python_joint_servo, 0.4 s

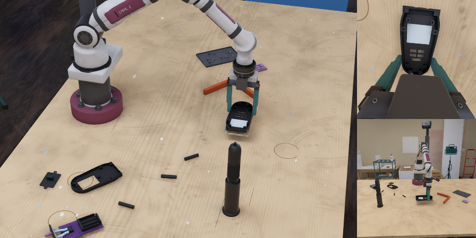R joints -6 49 84 -14 54 82, 472 51 50, 1 0 -100, -100 -1 -1, 69. Camera 686 -1460 1160, -21 77 -60, 96 26 -1
arm.servo_j([-0.109, 0.860, 1.466, -0.253, 0.937, 1.427])
arm.gripper.move(0.069)

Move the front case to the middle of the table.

arm.servo_j([-0.088, 0.675, 1.818, -0.206, 0.751, 1.021])
arm.gripper.move(0.059)
